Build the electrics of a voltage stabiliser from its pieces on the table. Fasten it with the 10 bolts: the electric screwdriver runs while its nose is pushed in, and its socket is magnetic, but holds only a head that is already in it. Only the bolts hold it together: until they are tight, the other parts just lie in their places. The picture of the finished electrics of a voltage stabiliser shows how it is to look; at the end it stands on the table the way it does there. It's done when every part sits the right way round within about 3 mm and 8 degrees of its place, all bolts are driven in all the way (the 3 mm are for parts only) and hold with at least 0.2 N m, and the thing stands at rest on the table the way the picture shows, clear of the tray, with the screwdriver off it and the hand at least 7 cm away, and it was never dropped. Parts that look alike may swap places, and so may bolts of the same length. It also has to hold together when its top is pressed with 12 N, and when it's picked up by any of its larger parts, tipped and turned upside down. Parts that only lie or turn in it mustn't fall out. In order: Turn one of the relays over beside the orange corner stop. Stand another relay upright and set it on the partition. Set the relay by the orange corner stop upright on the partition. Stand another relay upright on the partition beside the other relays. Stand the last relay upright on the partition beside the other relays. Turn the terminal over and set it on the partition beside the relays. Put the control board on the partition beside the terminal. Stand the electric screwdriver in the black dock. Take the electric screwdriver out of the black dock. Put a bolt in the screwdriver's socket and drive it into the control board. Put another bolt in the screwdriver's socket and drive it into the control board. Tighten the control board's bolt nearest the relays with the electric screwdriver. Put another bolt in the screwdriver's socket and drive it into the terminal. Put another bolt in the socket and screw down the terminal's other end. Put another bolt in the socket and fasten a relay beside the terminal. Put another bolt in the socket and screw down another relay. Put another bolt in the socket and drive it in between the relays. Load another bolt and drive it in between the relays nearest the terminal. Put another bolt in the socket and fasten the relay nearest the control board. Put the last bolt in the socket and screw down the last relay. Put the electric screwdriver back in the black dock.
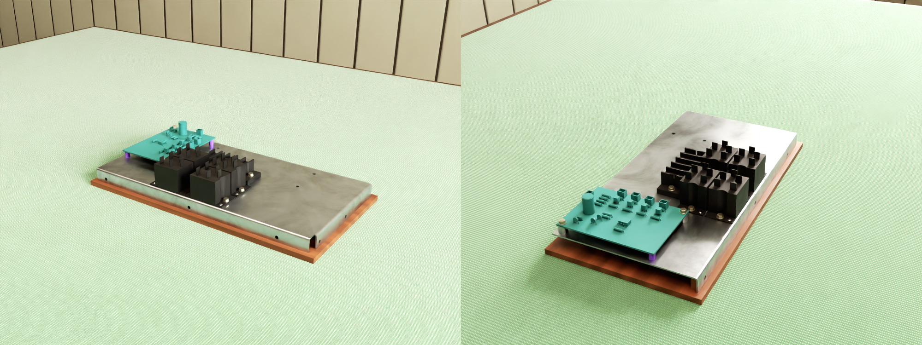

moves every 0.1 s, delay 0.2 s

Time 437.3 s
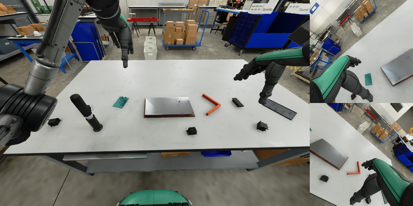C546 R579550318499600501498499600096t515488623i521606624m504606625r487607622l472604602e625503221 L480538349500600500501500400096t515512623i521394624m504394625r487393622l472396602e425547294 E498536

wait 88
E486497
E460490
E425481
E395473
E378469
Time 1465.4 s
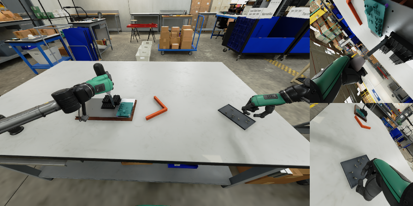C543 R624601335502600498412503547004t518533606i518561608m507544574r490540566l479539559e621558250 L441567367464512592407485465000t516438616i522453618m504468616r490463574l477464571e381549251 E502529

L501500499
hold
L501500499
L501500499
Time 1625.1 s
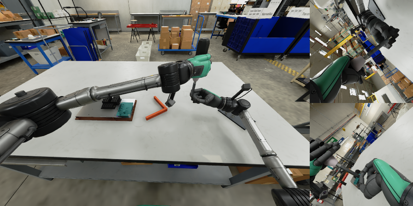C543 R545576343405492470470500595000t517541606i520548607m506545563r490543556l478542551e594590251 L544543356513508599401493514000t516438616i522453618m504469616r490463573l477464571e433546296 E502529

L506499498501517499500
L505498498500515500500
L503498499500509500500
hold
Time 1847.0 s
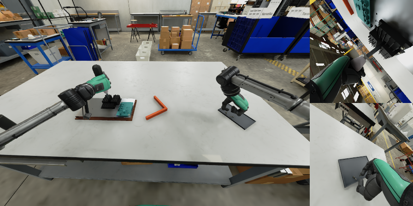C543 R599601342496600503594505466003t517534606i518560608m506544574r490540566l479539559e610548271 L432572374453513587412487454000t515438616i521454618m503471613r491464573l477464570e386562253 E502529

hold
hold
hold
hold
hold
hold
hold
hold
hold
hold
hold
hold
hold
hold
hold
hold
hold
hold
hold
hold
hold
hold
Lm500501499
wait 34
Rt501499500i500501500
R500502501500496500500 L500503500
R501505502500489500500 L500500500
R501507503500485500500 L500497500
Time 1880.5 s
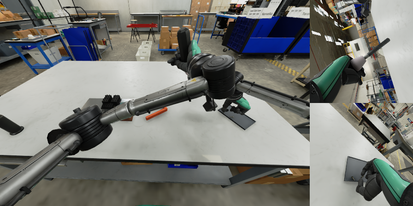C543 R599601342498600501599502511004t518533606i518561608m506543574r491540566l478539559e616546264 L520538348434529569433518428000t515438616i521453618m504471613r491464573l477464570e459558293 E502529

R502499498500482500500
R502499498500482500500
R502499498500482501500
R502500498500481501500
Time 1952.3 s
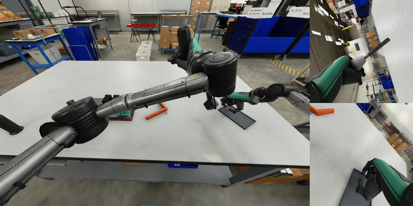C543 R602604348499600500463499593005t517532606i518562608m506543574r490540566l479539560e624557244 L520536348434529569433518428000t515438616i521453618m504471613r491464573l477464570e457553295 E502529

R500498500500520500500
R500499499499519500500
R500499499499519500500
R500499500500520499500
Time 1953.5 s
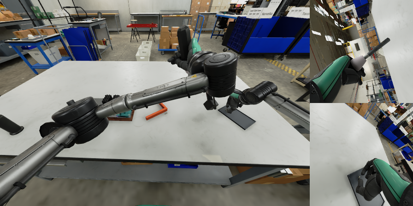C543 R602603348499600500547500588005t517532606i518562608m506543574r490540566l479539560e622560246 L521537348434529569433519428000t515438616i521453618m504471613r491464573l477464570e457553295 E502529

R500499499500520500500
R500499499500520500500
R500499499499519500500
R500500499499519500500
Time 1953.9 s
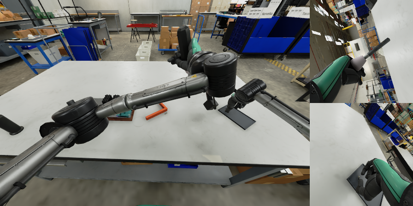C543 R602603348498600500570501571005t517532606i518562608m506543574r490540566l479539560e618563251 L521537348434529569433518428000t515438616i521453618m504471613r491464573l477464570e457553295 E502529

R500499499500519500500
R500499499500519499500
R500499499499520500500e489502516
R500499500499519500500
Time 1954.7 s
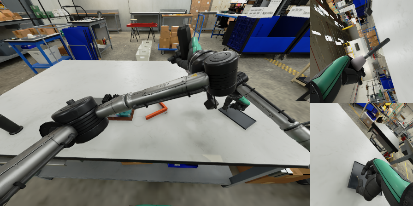C543 R602602348498600500597502525005t517532606i518562608m506543574r490540566l479539560e609567261 L520536348434529569433518428000t515438616i521453618m504471613r491464573l477464570e457553295 E502529

hold
Lm499502499
Lm499502498
hold
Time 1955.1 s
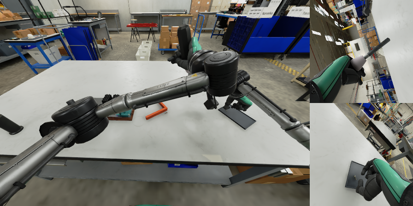C543 R603601346498600500598502521005t517532606i518562608m506543574r490540566l479539560e609567261 L521536348434529569433519428000t515438616i521453618m504471614r491464573l477464570e457553295 E502529

hold
hold
hold
hold
hold
hold
hold
hold
hold
hold
hold
Lt511487492
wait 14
R500502500
R499507502500499500500
R499511503500497500500
R499512503
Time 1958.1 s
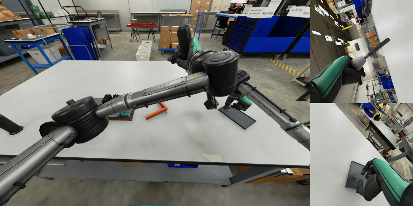C543 R603601347498600500598502521005t517532606i518562608m506543574r490540566l479539560e609567261 L521536348434529569433519428000t515438616i521453618m503472613r491464573l477464570e457553295 E502529

R499510502500498500500
R499508501
R500505500
hold
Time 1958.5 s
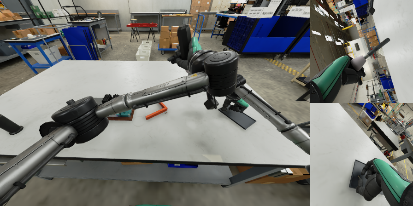C543 R602606348498600500597502525005t517532606i518562608m506543574r490540566l479539560e608568261 L520536348434529569433518428000t515438616i521453618m503472613r491464573l477464570e457553295 E502529

hold
R500499499
hold
hold
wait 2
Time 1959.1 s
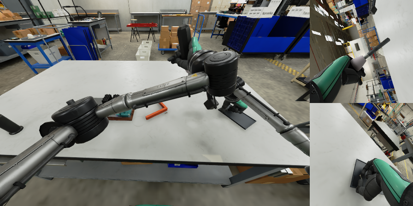C543 R602608348498600500597502525005t517532606i518562608m506543574r490540566l479539560e608569261 L521536348434529569433518428000t515438616i521453618m503472613r491464573l477464570e457553295 E502529

hold
R500500499
R500501499
R500501499
R500501499t500502501i500498501
Rt500504501i500496501
Rt500504500
Ri500495500
Ri501495500
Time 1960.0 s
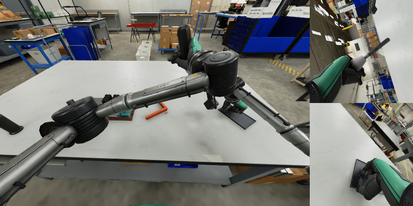C543 R603608348498600500597502525003t518534607i518560608m506543574r490540566l479539560e608569261 L521536348434529569433519428000t515438616i521453618m503472613r491464573l477464570e457553295 E502529

Rt500501500i501495500
Rt500502500i500496500
Rt500503500i500497500
Rt500504500
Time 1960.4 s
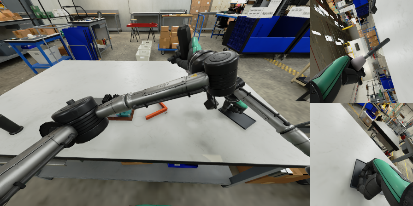C543 R603608348498600500597502525000t518537606i519554607m507543574r490540566l479539560e608569261 L520536348434529569433519428000t515438616i521453618m503472613r491464573l477464570e457553295 E502529

Rt500499500i500501501
Rt500501498i500499499m500500499r500500499l500500499
R500502500i500498499m500500497r500500497l500500497
Rt500502499
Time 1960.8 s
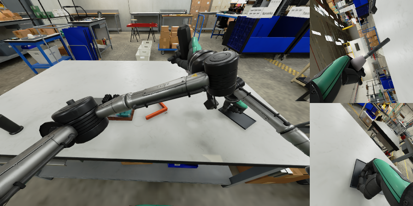C543 R603608348498600500597502525000t517538607i519553607m507543574r490540566l479539560e608569261 L521536348434529569433519428000t515438616i521453618m503472613r491464573l477464570e457553295 E502529

Rm500500497r500500497l500500497e484521498 Lt512487491
Rm500500497r500501498
Rm500500497r500501498l500501498
Rr500501498
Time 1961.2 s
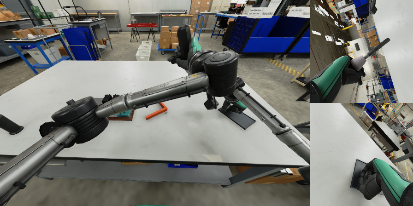C543 R602608348497600500597502525000t517538606i519552607m507543571r490540562l479539556e606572261 L521536348434529569433519428000t515438616i521453618m503472613r491464573l477464570e457553295 E502529

R500500499i500499500
R500498499
R500496499
R500494499i500499500m500500501r500500501l501500501
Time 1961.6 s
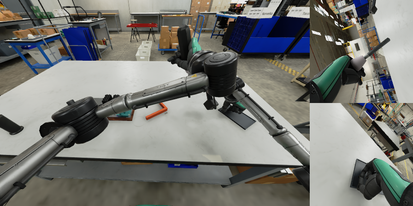C543 R603608348498600500597502525000t517538606i519552607m507544568r490541560l478540555e604574261 L521536348434529569433519428000t515438616i521453618m503472613r491464573l477464570e457553295 E502529

R500495499
Rt500501500
Rr500500501l500499501
Rm500500501
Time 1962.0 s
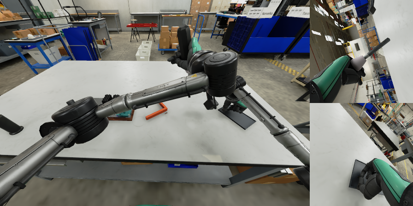C543 R603606348498600500597502525000t517539606i519552608m507543569r490541561l479540555e605574261 L520536348434529569433519428000t515438616i521453618m503472613r491464573l477464570e457553295 E502529

hold
hold
hold
hold
hold
hold
hold
Lt511487492
Ri500498499
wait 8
R499497499
R499488499
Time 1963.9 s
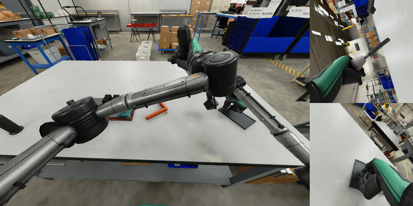C543 R603607348498600500597502525000t517539606i519552608m507543570r490541562l479539556e605574261 L521536348434529569433518428000t515438616i521453618m503472613r491464573l477464570e457553295 E502529

R499478499501499500500
R495475498505495501500
R490477498510490503500
R486482497512488504500
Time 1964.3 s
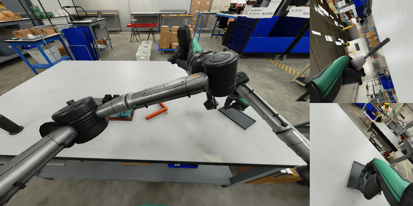C543 R602601348498600501596502526000t517539606i519552608m507543570r490541562l479539556e605573261 L520536348434529569433518428000t515438616i521453618m503472613r491464573l477464570e457553295 E502529

R484487497513487505500
R483490497513486506500 Lm500502498
R484492497512486507500
R485493497512487508500
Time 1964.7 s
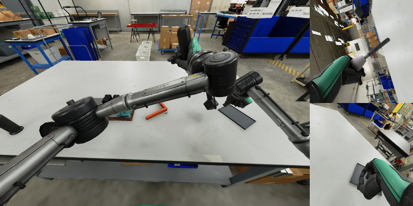C543 R596594347490598518590501543000t517539606i519552608m507543570r490541562l479539556e610573254 L521536348434529569433519428000t515438616i521453618m503472613r491464573l477464570e457553295 E502529

R485494497512487508500
R485494497511487509500e512497475
R485495498511487509500 Lt512487491
R486494498511486509500
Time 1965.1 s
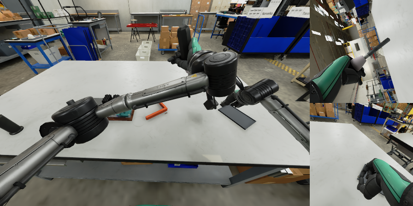C543 R589591347477593529581501558000t517539606i519552608m507543570r490541562l479539556e615574244 L520536348434529569433518428000t515438616i521453618m504472613r491464573l477464570e457553295 E502529

R486495498510486510500
R487494498509487511500
R488495498509487511500
R488496498508486511500
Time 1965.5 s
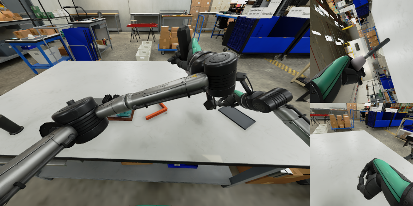C543 R582589347457582537566501575000t517539606i519552608m507543570r490541562l479539556e618573235 L520536348434529569433518428000t515438616i521453618m504472613r491464573l477464570e457553295 E502529

R488496499508486512500
R487496499507487513500
R487496499506487513500
R487495500506487513500
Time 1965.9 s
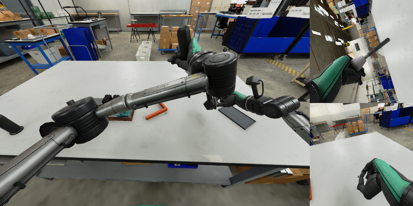C543 R576586346437569535549501587000t517539606i519552608m507543570r490541562l479539556e619573228 L520536348434529569433519428000t515438616i521453618m504472613r491464573l477464570e457553295 E502529

R487495500506487513500
R487496500505487513500
R486496501504487513500
R486496501503486514500
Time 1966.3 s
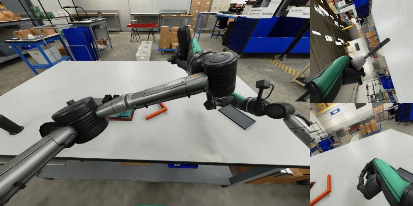C543 R570584346421555528534501594000t517539606i519552608m507543570r490541562l479539556e618575228 L520536348434529569433519428000t515438616i521453618m504472613r491464573l477464570e457553295 E502529

R486495500503486514500
R485495500502487514500
R484495500502487514500
R484496500501486514500
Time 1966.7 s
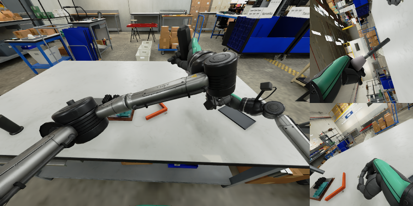C543 R563582345407535511512501599000t517539606i519552608m507543570r490541562l479539556e612581232 L521536348434529569433518428000t515438616i521453618m504472613r491464573l477464570e457553295 E502529

R483496500500486514500
R482495500499487514500
R481494500499487513500
R480494499498487513500
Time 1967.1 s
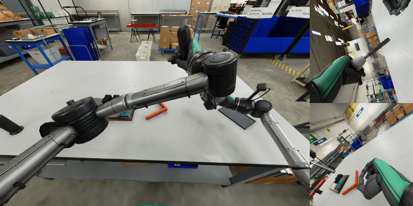C543 R557580345402518495495501600000t517539606i519552608m507543570r490541562l479539556e604587240 L521536348434529569433518428000t515438616i521453618m504472613r491464573l477464570e457553295 E502529

R479494498497487513500 L500499499
R481494496497490510500 L502505500m499501499
R484495495498494506500 L504512501
R490497496 L506516501
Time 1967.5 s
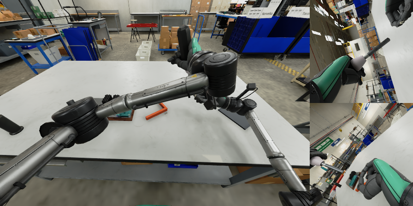C543 R548576344404496474474501597000t517539606i519552608m507543570r490541562l479539556e596589249 L521537348434529569433519428000t515438616i521453618m504472613r491464573l477464570e457553295 E502529

L506516500
R500499499 L504511500
hold
hold
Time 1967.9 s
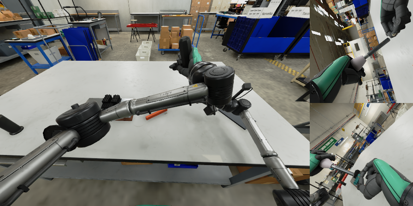C543 R545575343405492471471501596000t517539606i519552608m507543570r490541562l479539556e594590250 L523544349434529569433518428000t515438616i521453618m503471613r491464573l477464570e458556294 E502529

hold
hold
L500499499m500502499
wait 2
Rt501503499i501496498m499500501r500500501
Rt501508496i502492495m500500499r500500499 Lm499502498
Rt502513493i503488492m500500497r500500497l500501498
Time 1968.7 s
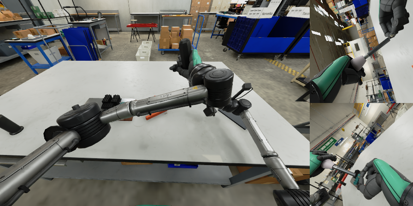C543 R545575343405493471471501596000t517539606i519552608m507543570r490541562l479539556e594590250 L523544349434529569433519428000t515438616i521453618m504472613r491464573l477464570e458557294 E502529

Rt502514492i503487491l501501498
Ri503487490m500500497r500500497l501501498
Rm500500497r500501497l500501498
Rl500500498
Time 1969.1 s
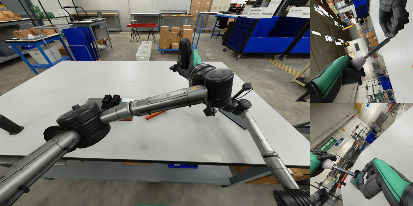C543 R545575343405493471471501596000t518540606i519551608m507543568r490541560l479540555e594590250 L523544349434529569433518428000t515438616i521453618m503472613r491464573l477464570e458557294 E502529

Rm500501498l500500498
Rm500501498r499501498l500501498
hold
Rm500501499
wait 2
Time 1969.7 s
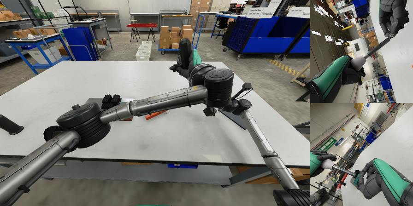C543 R545575343405493471471501596000t518540606i519551608m507545563r490543556l478542551e594590250 L523544349434529569433518428000t515438616i521453618m503472613r491464573l477464570e458557294 E502529

hold
Rr500501500
hold
hold
hold
Lt511487492
Rt501513492
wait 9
Ri503486489
hold
hold
hold
L500499499
L502501499
L503503498
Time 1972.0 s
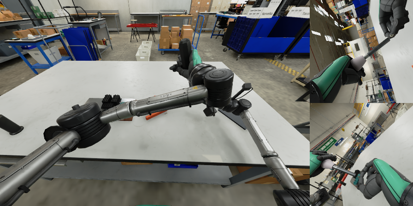C543 R545575343405493471471501596000t518540606i519551608m507545563r490543556l478542551e594590250 L523544349434529569433518428000t515438616i521453618m503472613r491464573l477464570e458557294 E502529

L502503498
L501501499
L501500500
L501500500
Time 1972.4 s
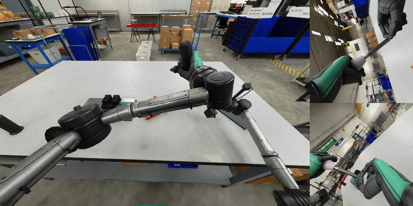C543 R545575343405493471471501596000t518540606i519551608m507545563r490543556l478542551e594590250 L524546348434529569433518428000t515438616i521453618m503472613r491464573l477464570e458557293 E502529

L501500499
hold
hold
L501498500499500501500
L503497500499500502500e503493502
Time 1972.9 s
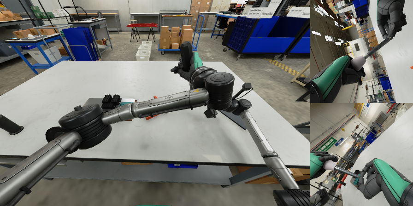C543 R545575343405493471471501596000t518540606i519551608m507545563r490543556l478542551e594590250 L524546349434529569433518428000t515438616i521453618m503472613r491464573l477464570e459557293 E502529

L505497501498500504500
L505496501498500505500e505489503
L505496501498500505500
R500498500t501513493 L505496501498500504500
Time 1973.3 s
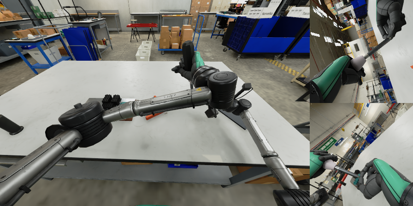C543 R545575343405493471471501596000t518540606i519551608m507545563r490543556l478542551e594590250 L525546349433528569432515428000t515438616i521453618m503472613r491464573l477464570e460555294 E502529

L505496501498500504500e505490501
L505496500498500505500
L505496500498500505500e505489501
L505497501498500505500
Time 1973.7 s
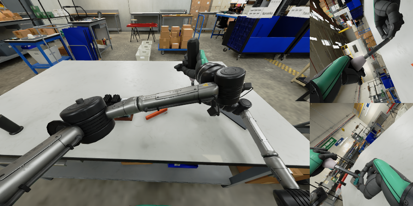C543 R545575343405493471471501596000t518540607i519551608m507545563r490543556l478542551e594590250 L527544350431524568432509427000t515438616i521453618m503472613r491464573l477464570e462551294 E502529

L505497501498501505500e505490501
L505498501498501504500
L505497501498500504500
L505497501498500505500e506490500
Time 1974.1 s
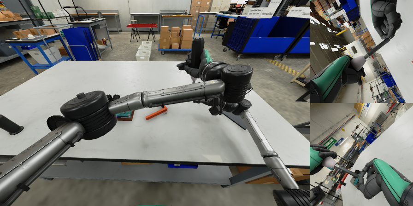C543 R545575343405492471471501596000t518540607i519551608m507545563r490543556l478542551e594590250 L529543350429521567432503427000t515438616i521453618m503472613r491464573l477464570e465547295 E502529

hold
Le500491502
hold
hold
